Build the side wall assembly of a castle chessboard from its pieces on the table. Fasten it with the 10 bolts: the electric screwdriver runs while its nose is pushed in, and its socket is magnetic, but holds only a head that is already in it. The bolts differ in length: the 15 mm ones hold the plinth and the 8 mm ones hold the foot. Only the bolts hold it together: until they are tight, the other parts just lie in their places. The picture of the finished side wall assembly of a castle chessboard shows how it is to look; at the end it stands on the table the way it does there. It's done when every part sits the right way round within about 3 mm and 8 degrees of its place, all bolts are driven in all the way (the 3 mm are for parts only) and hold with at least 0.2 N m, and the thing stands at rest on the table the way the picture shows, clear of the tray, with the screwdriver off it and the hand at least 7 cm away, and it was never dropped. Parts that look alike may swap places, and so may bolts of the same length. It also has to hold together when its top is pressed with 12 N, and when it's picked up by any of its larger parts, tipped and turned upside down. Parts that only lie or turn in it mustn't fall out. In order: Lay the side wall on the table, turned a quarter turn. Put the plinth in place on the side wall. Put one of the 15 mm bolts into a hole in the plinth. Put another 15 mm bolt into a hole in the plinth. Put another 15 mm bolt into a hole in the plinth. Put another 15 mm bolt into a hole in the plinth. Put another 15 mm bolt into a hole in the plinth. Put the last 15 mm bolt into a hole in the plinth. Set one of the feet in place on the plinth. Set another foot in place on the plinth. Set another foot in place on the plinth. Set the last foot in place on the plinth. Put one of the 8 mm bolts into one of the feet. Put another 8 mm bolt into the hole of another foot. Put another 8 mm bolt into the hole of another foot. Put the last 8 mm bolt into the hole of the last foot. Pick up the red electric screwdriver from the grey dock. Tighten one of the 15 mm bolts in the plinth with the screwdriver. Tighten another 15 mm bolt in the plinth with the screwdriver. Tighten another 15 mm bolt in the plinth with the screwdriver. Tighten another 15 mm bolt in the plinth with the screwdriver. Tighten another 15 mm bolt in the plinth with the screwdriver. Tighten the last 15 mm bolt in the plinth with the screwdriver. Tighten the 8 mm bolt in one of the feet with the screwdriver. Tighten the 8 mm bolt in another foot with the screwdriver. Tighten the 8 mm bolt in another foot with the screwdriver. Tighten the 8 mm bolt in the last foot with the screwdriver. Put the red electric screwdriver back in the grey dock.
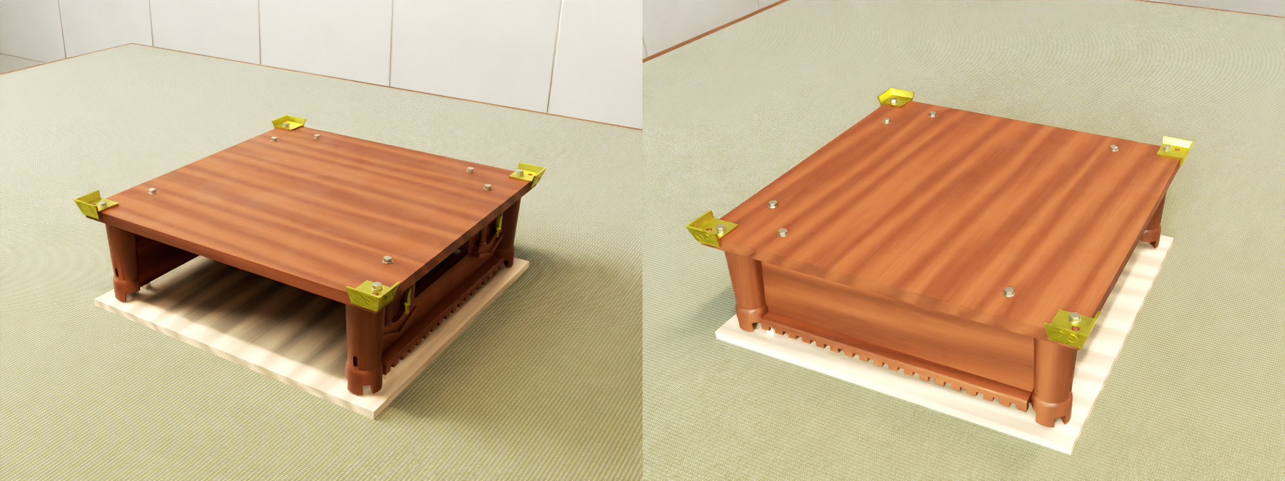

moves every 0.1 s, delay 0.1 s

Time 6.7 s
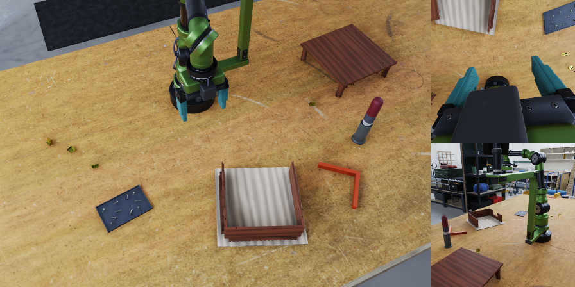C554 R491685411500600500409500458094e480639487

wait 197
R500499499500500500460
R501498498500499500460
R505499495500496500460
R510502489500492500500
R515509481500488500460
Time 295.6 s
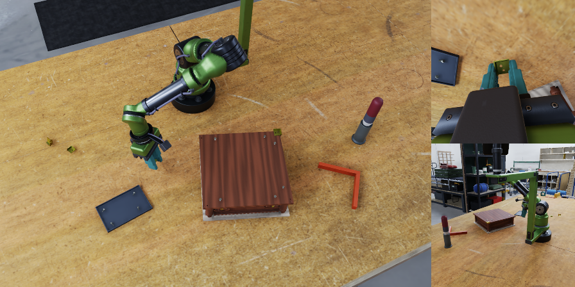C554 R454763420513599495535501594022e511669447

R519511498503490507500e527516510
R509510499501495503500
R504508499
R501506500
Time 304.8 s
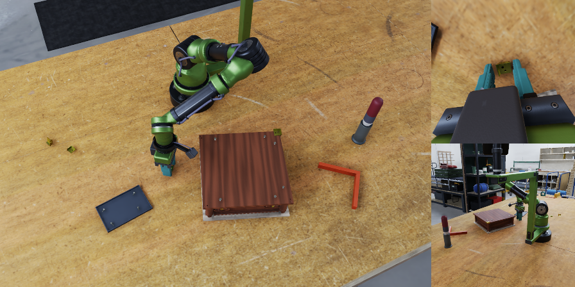C554 R462768419500600501519499598034e523675452

hold
hold
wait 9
R500499500
R500497500
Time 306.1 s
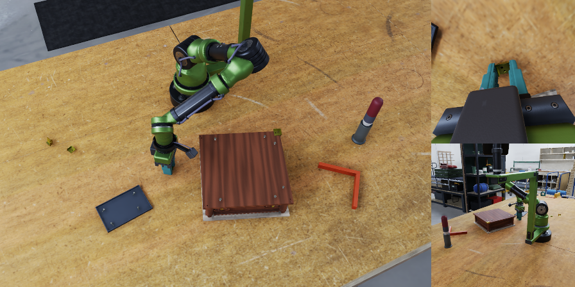C554 R462768419500600501519499598023e523675452

R500495500
R501491499
R502487497
R507482491500498500500
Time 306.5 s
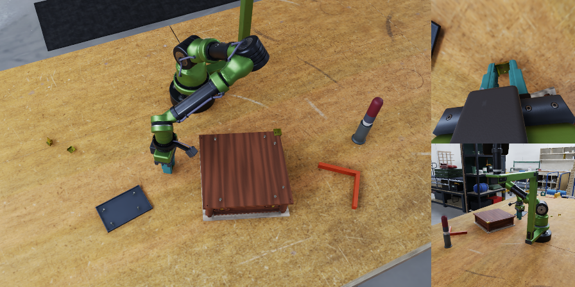C554 R462765419500600500519500598023e523674453

R512478484500497500500e505495509
R517476475500495500500
R520476468500494500500
R523477464500494500500
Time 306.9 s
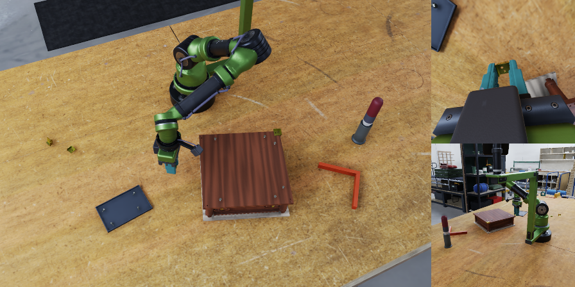C554 R467756412500600500515500599023e525671457

R525478462500494500500
R526481461500493499500e499505493
R526483460500493499500
R526485461499493500500
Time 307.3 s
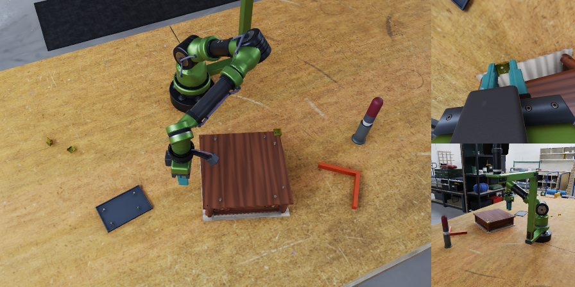C554 R478747396499600501505499600023e524672456

R525487463499493500500
R521492469499494500500
R516497475500496500500
R510501483500498499500
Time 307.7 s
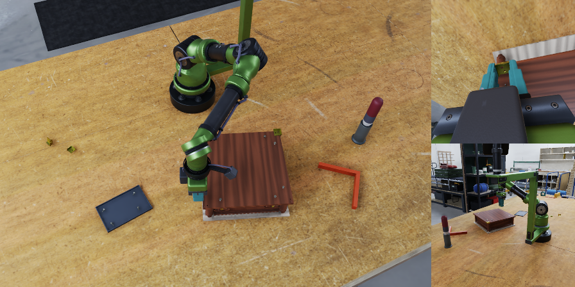C554 R489741380499600501495499600023e522675450

R504502491499499499500
R501502497
hold
hold
